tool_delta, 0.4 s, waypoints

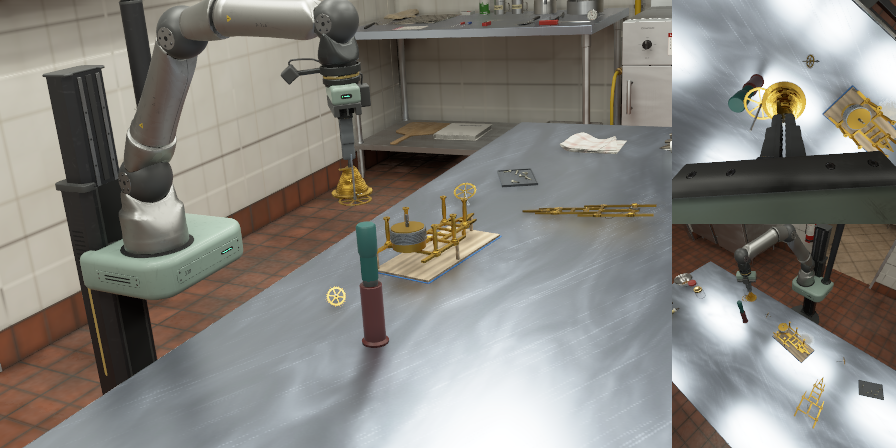R -12 358 1446, 1 100 0, -11 0 99, 3. Base. Camera 1443, -3 32 95, 100 9 0

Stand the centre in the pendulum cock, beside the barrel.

R468548514500499454497 B500500500
